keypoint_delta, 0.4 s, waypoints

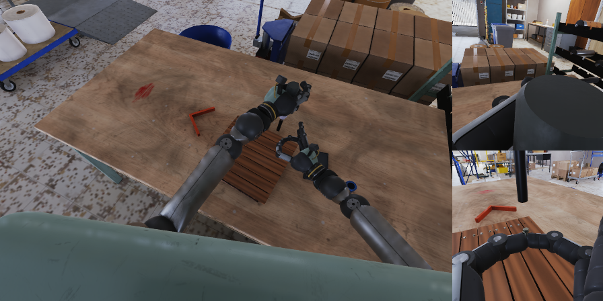R 204 612 418, -56 5 83, 83 -5 56, 0, tips 0 -8 128, 23 89 140, 0 5 130, -23 92 138. L 234 422 493, 74 -5 67, 67 -2 -74, 0, tips 0 2 139, 23 31 53, 0 17 77, -23 34 48. Base. Camera 768, 0 86 52, 100 0 0

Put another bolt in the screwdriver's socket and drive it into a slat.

R483502519500493500500495500t500502499i500504497m500496498r500500500 L500506500501502499501502499t500486495i498459467m502470442r502454471 B500500500
